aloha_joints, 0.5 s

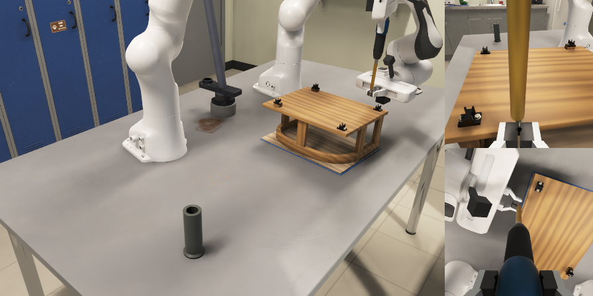R joints 29 22 24 85 -10 74 43, 508 138 374, 3 0 -100, 18 -98 0, 34. L joints -32 34 35 127 64 76 30, 511 148 163, -26 -96 -10, -97 26 1, 2. Camera 939 -1093 620, -58 67 -47, 76 65 0
[-0.558, 0.588, 0.607, 2.211, 1.114, 1.326, 0.526, 0.02, 0.506, 0.377, 0.413, 1.489, -0.172, 1.289, 0.755, 0.43]

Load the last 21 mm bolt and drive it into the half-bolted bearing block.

[-0.558, 0.588, 0.607, 2.212, 1.114, 1.326, 0.525, 0.00, 0.504, 0.371, 0.413, 1.504, -0.171, 1.279, 0.755, 0.00]
